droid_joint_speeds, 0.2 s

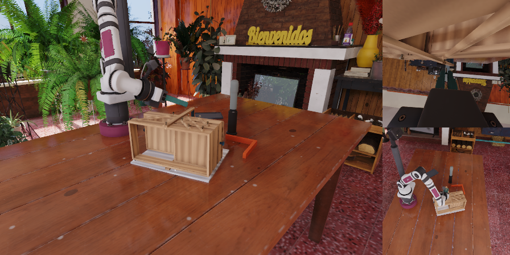R joints 24 37 110 36 92 4, 378 67 188, 12 90 -42, -99 13 0, 6. Camera 954 -446 395, -67 65 -36, 69 72 -1

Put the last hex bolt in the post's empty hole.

[-0.15, -0.05, 0.13, 0.16, -0.11, 0.07, 1.00]
